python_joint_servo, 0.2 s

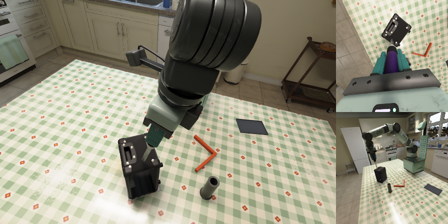R joints -3 39 12 67 -20 82 -65, 556 18 375, -7 -24 -97, -99 14 3, 30. Camera 764 76 651, -70 -14 -70, -28 95 9
arm.servo_j([-0.059, 0.682, 0.210, 1.167, -0.353, 1.440, -1.128])
arm.gripper.move(0.030)

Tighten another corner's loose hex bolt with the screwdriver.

arm.servo_j([0.041, 0.577, 0.264, 1.318, -0.242, 1.316, -1.178])
arm.gripper.move(0.000)
